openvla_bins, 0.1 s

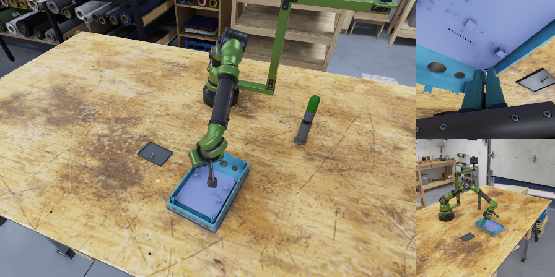R -22 83 847, -16 32 93, -93 25 -25, 8. Camera 1481, -2 -70 -72

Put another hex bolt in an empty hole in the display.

128 129 128 128 128 128 16
